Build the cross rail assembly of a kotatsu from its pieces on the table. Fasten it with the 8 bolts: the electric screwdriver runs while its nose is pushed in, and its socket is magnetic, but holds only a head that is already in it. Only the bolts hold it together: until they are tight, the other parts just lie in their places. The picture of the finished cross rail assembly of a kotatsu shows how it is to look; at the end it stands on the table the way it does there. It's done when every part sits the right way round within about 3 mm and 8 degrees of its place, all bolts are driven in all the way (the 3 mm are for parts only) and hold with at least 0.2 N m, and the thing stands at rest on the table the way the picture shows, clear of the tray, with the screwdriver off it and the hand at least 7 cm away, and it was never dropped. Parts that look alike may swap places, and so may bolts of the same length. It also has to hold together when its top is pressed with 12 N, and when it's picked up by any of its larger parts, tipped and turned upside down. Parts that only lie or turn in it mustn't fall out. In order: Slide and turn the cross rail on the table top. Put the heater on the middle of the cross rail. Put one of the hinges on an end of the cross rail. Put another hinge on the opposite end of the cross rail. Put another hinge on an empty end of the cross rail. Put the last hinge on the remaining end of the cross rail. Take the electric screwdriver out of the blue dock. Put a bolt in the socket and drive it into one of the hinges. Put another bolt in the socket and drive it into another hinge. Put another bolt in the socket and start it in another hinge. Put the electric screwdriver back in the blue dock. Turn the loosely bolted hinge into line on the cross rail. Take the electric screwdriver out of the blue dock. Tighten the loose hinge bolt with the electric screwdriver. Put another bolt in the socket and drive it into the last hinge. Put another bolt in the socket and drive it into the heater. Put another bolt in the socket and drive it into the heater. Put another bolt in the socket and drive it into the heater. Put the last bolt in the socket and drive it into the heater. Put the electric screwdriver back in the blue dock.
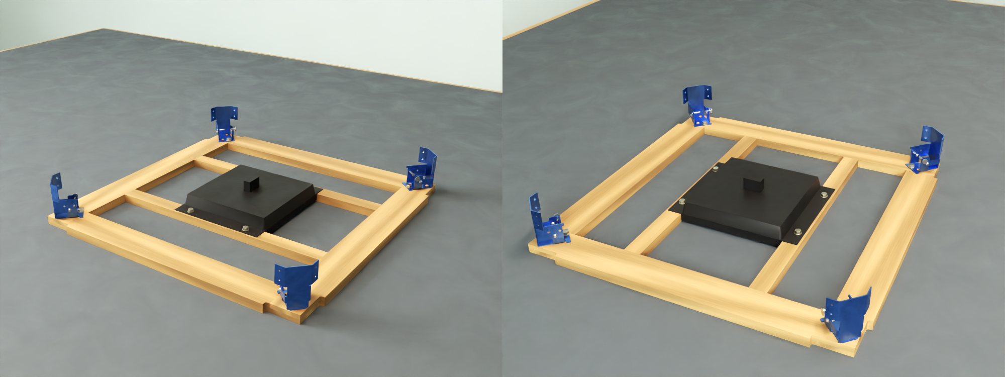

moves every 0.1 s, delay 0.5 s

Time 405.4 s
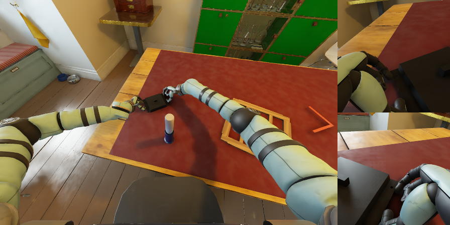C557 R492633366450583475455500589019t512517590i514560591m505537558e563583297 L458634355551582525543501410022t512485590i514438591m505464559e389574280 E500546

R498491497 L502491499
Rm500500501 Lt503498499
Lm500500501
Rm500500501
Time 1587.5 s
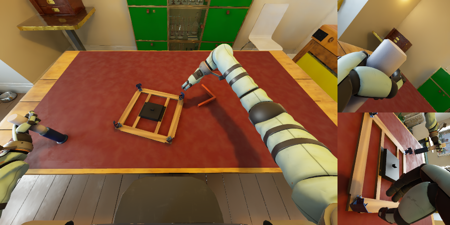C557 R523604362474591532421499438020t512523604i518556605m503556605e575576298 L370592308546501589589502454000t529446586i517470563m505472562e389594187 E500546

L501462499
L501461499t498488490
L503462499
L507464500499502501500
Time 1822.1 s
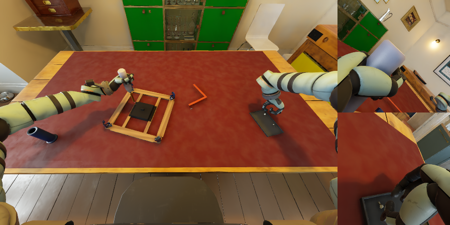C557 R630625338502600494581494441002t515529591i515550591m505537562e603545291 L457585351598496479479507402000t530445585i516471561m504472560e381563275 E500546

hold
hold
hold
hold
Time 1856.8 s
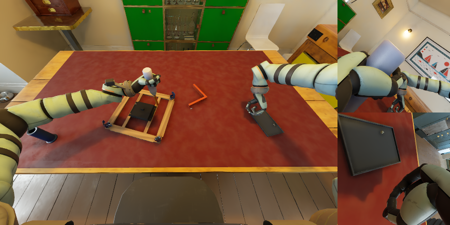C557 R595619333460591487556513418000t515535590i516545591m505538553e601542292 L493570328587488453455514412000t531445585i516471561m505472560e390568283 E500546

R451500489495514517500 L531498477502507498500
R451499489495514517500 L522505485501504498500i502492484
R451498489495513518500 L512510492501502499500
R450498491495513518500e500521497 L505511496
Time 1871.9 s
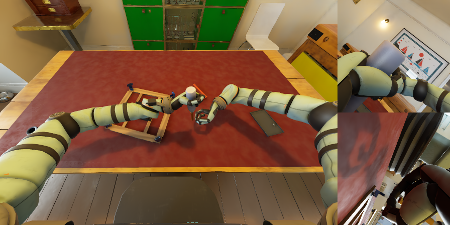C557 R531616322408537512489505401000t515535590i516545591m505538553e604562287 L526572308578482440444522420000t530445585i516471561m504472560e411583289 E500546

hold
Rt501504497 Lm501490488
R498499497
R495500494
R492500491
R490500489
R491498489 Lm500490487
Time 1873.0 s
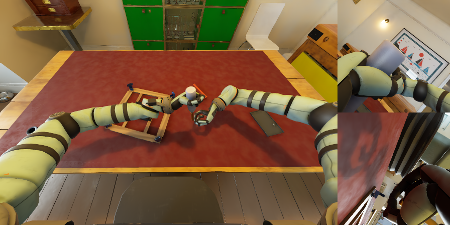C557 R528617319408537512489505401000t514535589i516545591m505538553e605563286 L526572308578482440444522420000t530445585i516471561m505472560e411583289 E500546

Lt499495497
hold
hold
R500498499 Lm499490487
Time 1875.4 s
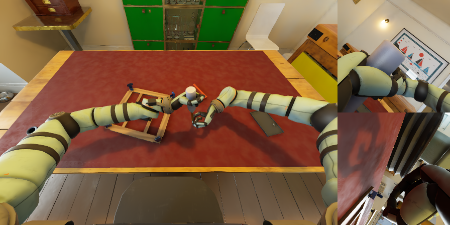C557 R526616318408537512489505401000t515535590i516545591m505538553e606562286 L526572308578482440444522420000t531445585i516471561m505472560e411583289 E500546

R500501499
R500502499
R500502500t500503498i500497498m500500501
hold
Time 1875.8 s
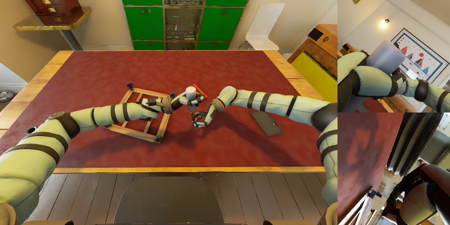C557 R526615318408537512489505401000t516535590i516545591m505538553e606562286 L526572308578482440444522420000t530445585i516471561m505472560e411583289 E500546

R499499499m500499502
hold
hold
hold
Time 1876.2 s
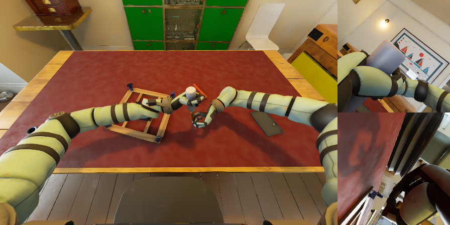C557 R527616318408537512489505401000t516535590i516545591m505538553e605562286 L526572308578482440444522420000t530445585i516471561m504472560e411583289 E500546

Lm501490487
R501500500 Lt498495497
R502501501
R505499505
R508497508
R507497507
R504497504
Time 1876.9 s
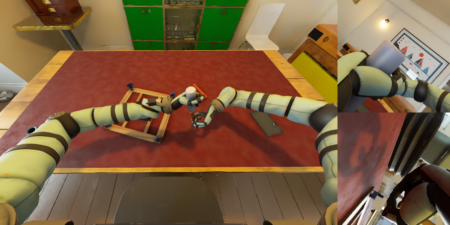C557 R527616318408537512489505401000t515535590i516545591m505537555e605563286 L526572308578482440444522420000t530445585i516471561m505472560e411583289 E500546

R502497501 Lm500490487
Rm500500501
R499498499
hold
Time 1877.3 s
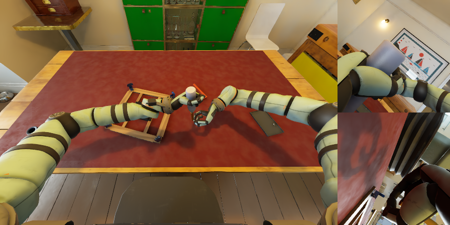C557 R529616321408537512489505401000t515535590i516545591m505537555e605563287 L526572308578482440444522420000t530445585i516471561m505472560e411583289 E500546

hold
Lm499490487
hold
hold
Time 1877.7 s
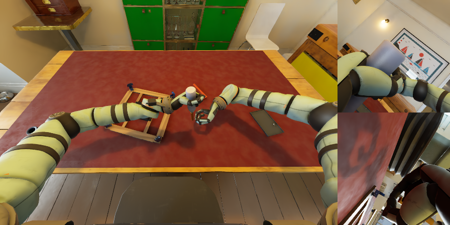C557 R530616322408537512489505401000t515535590i516545591m505537556e605562287 L526572308578482440444522420000t530445585i516471561m505472560e411583289 E500546

hold
hold
hold
Lt499495497
Lm500490487
hold
hold
hold
Lm501490487
hold
hold
hold
hold
Lt498495497
hold
hold
Lm500490488
Li501491484
hold
Lm499490487
Lt497495497
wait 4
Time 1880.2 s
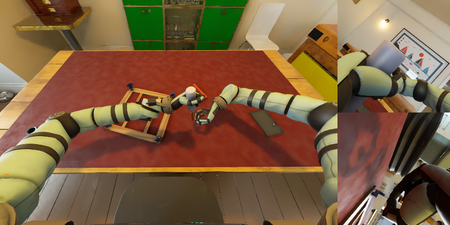C557 R530616322408537512489505401000t515535590i516545591m505537556e604562287 L526572308578482440444522420000t531445585i516471561m505472560e411583289 E500546

hold
hold
Li502492484m501490487
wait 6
Li502492484
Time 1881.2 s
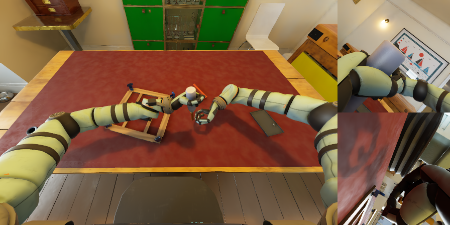C557 R530616322408537512489505401000t515535590i516545591m505537556e604562287 L526572308578482440444522420000t531445585i516471561m505472560e411583289 E500546

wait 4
Lm500490487
hold
Lt499495497
hold
hold
hold
Li502492484
hold
hold
Lm499490487
hold
R498499496
R495500492
R492500490
R490499489
R492497491 Lm500490487
R496493495
hold
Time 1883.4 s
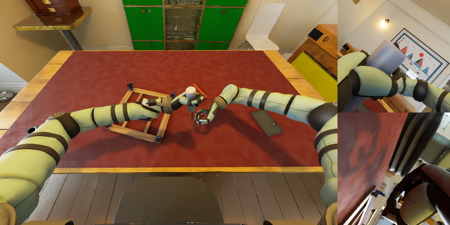C557 R530616321408537512489505401000t515535590i516545591m505537556e605563286 L526572308578482440444522420000t531445585i516471561m504472560e411583289 E500546

R499496499
Lm501490487
hold
hold
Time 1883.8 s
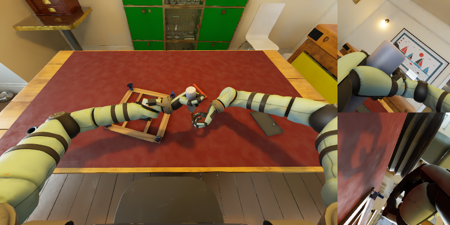C557 R527616318408537512489505401000t515535590i516545591m505537556e606562286 L526572308578482440444522420000t531445585i516471561m504472560e411583289 E500546

Lt498495497
hold
hold
hold
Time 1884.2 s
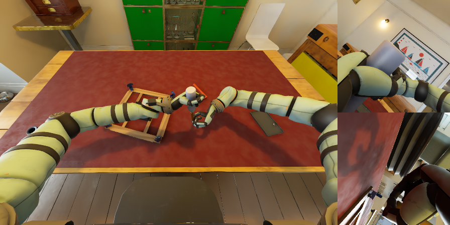C557 R526615318408537512489505401000t515535590i516545591m505537556e606562286 L526572308578482440444522420000t531445585i516471561m505472560e411583289 E500546

hold
hold
R500498500 Lm500490488
hold
hold
Lm499490487
R499497498
R498496498e498497502 Lt497495497
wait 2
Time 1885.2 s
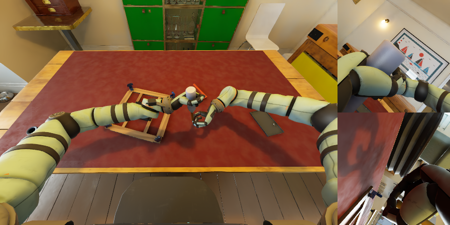C557 R527615318408537512489505401000t515535590i516545591m505537556e606562286 L526572308578482440444522420000t531445585i516471561m505472560e411583289 E500546

R500500499i501496498
R501501499t500504498m500501499
R501502498i501495497m500501498
R500502498
Lm501490487
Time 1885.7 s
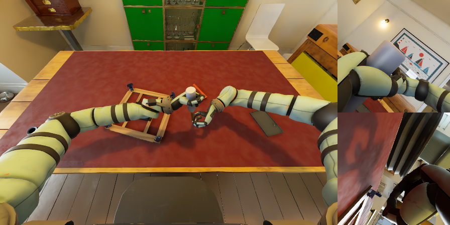C557 R526615318408537512489505401000t515535590i516545591m505537556e606561286 L526572308578482440444522420000t530445585i516471561m504472560e411583289 E500546

R499499499i501497499m500500499
Rt501504498
hold
hold
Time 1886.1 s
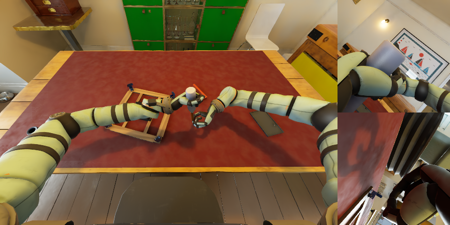C557 R527616318408537512489505401000t515535590i516544590m505537554e605562286 L526572308578482440444522420000t530445585i516471561m504472560e411583289 E500546

Ri500496498
Lt498495497
hold
hold
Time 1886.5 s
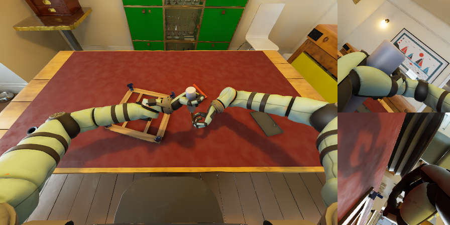C557 R527616318408537512489505401000t515536590i517543591m505537553e605562286 L526572308578482440444522420000t530445585i516471561m505472560e411583289 E500546

R500499499t501505497
R502501500 Lm500490487
R505502502
R509500507
R512499510
R513499511
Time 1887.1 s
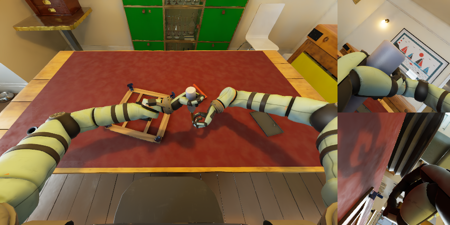C557 R527616318408537512489505401000t515536590i516543591m505537553e605562286 L526572308578482440444522420000t530445585i516471561m505472560e411583289 E500546

R511499509 Lm499490487
R508498506
R505498504
Lt499495497
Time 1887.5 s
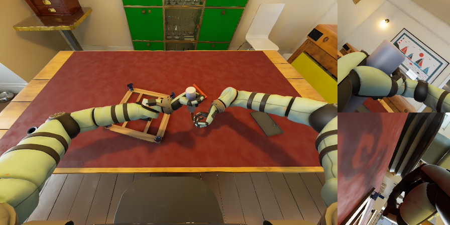C557 R530617321408537512489505401000t515536590i516543591m505537553e605562287 L526572308578482440444522420000t530445585i516471561m505472560e411583289 E500546

hold
hold
hold
Lm500490488
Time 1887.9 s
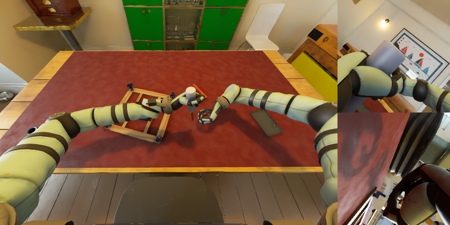C557 R535617325408537512489505401000t515536590i516543591m505537553e604562287 L526572308578482440444522420000t530445585i516471561m504472560e411583289 E500546

hold
hold
Lm501490487
hold
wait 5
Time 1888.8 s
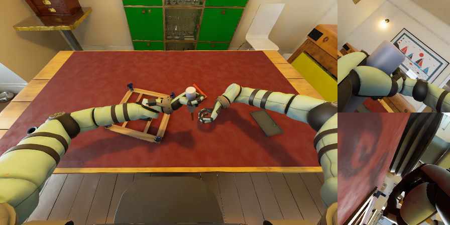C557 R535617325408537512489505401000t515536590i516543591m505537553e604562287 L526572308578482440444522420000t531445585i516471561m505472560e411583289 E500546

Lt498495497
hold
hold
Li501491484m499490487
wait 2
Lt497495497
hold
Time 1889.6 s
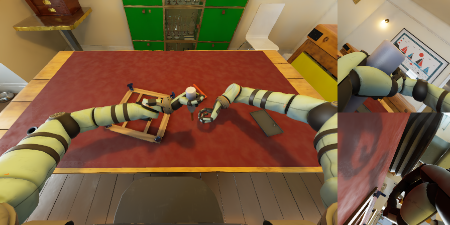C557 R535617325408537512489505401000t515536590i516543591m505537553e604562287 L526572308578482440444522420000t531445585i517471561m505472560e411583289 E500546

hold
hold
Lm501490487
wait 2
Li502492484
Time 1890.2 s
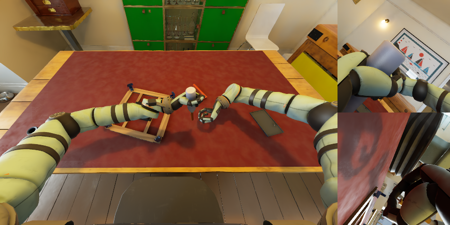C557 R535617325408537512489505401000t515536590i516543591m505537553e604562287 L526572308578482440444522420000t530445585i516471561m504472560e411583289 E500546

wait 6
Li502492484
hold
Lt499495497
hold
hold
Lm500490487
hold
hold
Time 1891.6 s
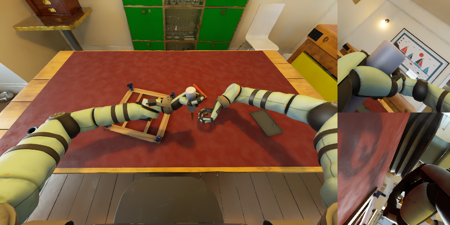C557 R535617325408537512489505401000t515536590i516543591m505537553e604562287 L526572308578482440444522420000t530445585i516471561m505472560e411583289 E500546

hold
hold
Lm499490487
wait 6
Lm500490488
hold
L499497499
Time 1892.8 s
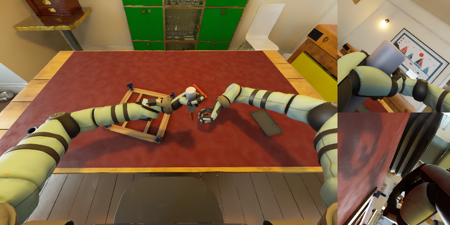C557 R535617325408537512489505401000t515536590i516543591m505537553e604562287 L526572308578482440444522420000t531445585i516471561m504472560e411583289 E500546

R503496498t500502498i500499499m500500501 L498493499m501490487
R507492498t500498500i499503500m500500503 L495488499500499501500
R510482498t500494501i499506501m500500506 L483488504500496502500
R512472499t500494501i499506501m500499505 L469492510499492504500
R521470502m500500503 L459498514498489505500
R533472503m500500502 L454502517498487506500
R539472504m500500502 L453504518498486506500
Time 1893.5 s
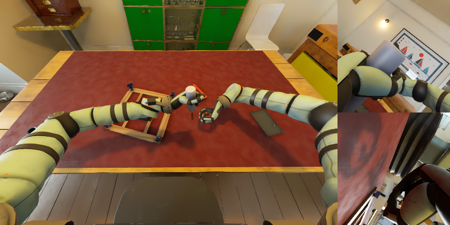C557 R537616325408537512489505401000t515535590i516544590m505537554e605561286 L525570308578482440444521420000t531445585i516471561m505472560e410582289 E500546

R541472505t500499500m500500502 L453505518498486506500
R537473504m500500502 L455507518498486506500
R530475502m500500502 L459509517498487506500
R521482501 L471517512499491504500
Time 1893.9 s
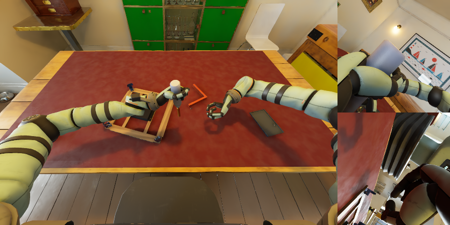C557 R547604326408537512489506401001t515530591i515549591m505537559e611554283 L508569315588487455456515411000t531445585i516471561m505472560e394578282 E500546

R512489501 L485525505499496502500
R505494500 L494523501500498501500m499490488
L498516500
L500508499
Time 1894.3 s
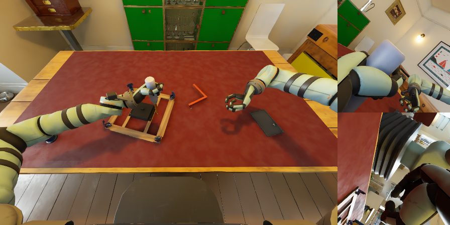C557 R564593328408537512489505401002t515529591i515550592m505537561e615547279 L488574324597494475475508403000t531445585i516471561m505472560e381575269 E500546

hold
L500498498t498495497
Li502492485
hold
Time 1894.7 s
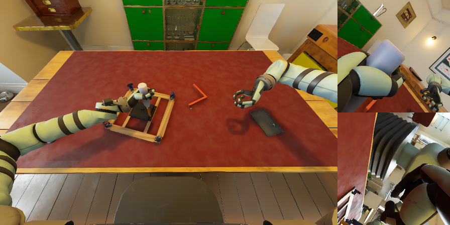C557 R567590329408537512489505401002t514529591i515550592m505537562e615546279 L484583326598496479479507402000t531445585i516471561m504472560e380578266 E500546

Lm500490487
hold
hold
Lm501490487
hold
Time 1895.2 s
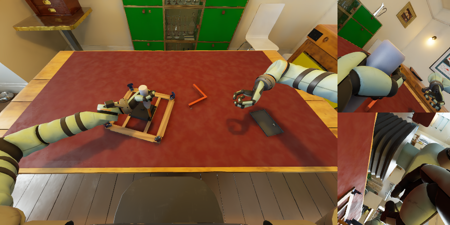C557 R567590329408537512489505401002t514529591i515550592m505537562e615546279 L484584326598496479479507402000t531445585i516471561m504472560e381579266 E500546

hold
hold
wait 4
Lt497495498
Lm499490487
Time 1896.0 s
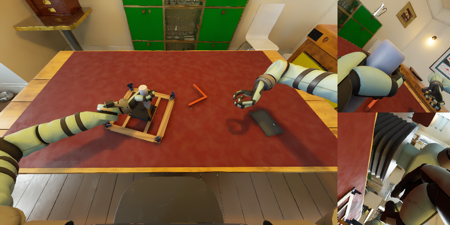C557 R567590329408537512489505401002t514529591i515550592m505537562e615546279 L484584326598496479479507402000t531445585i516471561m505472560e381579266 E500546

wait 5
Lt498494496
hold
hold
Lm501490487
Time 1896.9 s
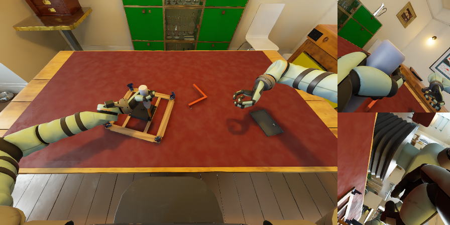C557 R567590329408537512489505401002t514529591i515550592m505537562e615546279 L484584326598496479479507402000t530445586i516471561m504472560e381579266 E500546

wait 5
Li502492484
hold
hold
hold
Lm499490487
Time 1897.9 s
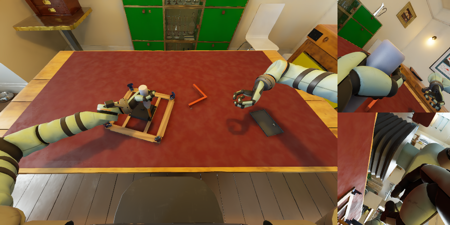C557 R567590329408537512489505401002t514529591i515550592m505537562e615546279 L484584326598496479479507402000t530445586i516471561m505472560e381579266 E500546

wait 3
L500499499t499495497
L500503499499500501500
L499506500
L499506500m500490488
